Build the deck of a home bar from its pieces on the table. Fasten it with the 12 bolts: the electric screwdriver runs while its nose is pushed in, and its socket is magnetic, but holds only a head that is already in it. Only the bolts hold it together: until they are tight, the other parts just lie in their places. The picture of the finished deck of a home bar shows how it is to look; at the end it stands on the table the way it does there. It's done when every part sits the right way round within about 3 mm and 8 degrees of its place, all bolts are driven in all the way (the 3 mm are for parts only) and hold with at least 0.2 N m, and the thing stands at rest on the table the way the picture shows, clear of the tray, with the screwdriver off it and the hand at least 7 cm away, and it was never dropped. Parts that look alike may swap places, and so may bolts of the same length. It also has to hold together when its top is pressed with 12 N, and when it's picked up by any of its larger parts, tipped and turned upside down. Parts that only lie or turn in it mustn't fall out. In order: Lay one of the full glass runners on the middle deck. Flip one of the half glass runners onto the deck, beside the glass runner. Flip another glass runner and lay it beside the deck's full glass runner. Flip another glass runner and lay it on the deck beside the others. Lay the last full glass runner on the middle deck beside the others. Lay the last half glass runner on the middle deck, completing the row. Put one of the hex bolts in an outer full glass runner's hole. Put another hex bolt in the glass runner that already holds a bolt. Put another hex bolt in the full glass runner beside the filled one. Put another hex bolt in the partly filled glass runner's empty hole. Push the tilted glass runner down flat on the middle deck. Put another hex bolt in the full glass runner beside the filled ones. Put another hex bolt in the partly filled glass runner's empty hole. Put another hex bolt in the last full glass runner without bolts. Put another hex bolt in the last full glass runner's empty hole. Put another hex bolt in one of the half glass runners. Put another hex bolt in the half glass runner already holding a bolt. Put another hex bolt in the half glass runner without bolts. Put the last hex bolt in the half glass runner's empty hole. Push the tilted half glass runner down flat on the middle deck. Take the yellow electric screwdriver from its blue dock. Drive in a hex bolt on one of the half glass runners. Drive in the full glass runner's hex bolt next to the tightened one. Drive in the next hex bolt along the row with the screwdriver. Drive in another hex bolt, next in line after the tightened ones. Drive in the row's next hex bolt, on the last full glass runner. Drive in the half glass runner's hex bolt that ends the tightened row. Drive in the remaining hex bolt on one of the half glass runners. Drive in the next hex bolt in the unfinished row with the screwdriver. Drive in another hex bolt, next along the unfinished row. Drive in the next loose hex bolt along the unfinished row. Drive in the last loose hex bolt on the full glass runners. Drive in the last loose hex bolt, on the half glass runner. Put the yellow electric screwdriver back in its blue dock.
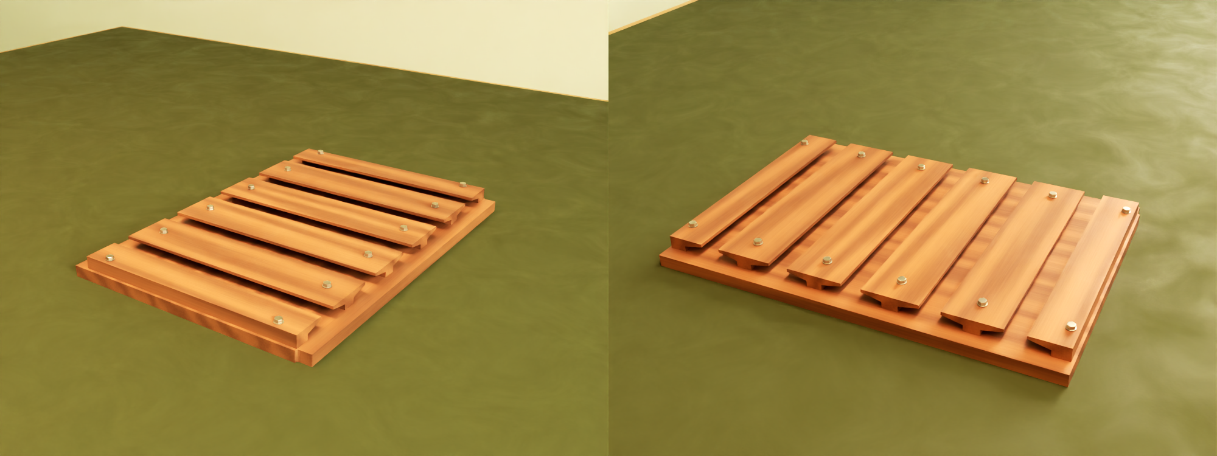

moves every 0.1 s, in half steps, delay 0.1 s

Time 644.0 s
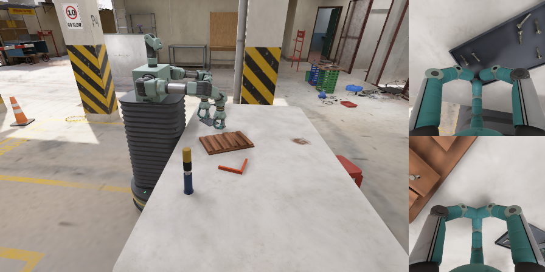C527 R529670605500600500445500583000t500494632i506503632m495503631e499580549 L502668653500600500562500422012t500514633i512493633m488493633e503598722

R502502490
R502502492t500504497i494497495m505496495
R502500492t500497499i501501498m499500498
R504500490t500492501i507504501m493504501
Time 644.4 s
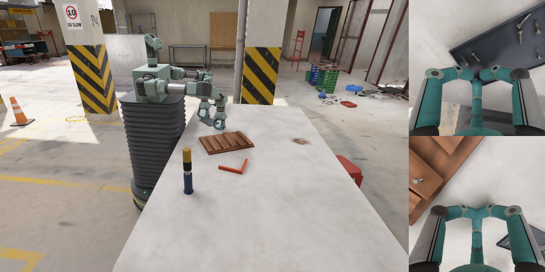C527 R530670604500600500445500583000t500494632i506503632m495503631e499580549 L502668653500600500562500422012t500514633i512493633m488493633e503598722

R509498484t500491502i508505502m491505502
R509490484
R506482488t500499500i502502501m498501501
R502474496
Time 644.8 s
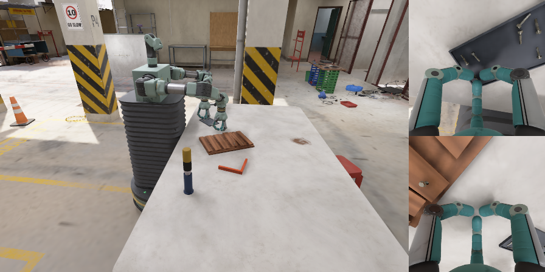C527 R531670602500600500445500583013t500485633i512507633m487507632e498581548 L502668653500600500562500422012t500514633i512493633m488493633e503598722

R500472502
R502468510
R501466516
R505460526
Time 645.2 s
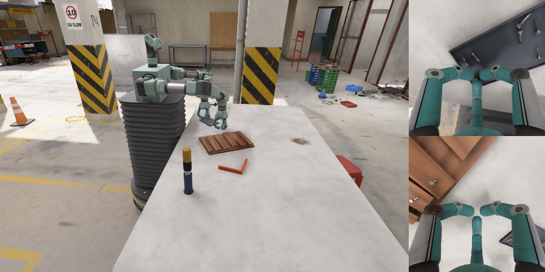C527 R532667602500600500445500583012t500486632i513507633m488507633e498578547 L502668653500600500562500422012t500514633i512493633m488493633e503598722

R505452532
R507450534
R505454532
R503462526
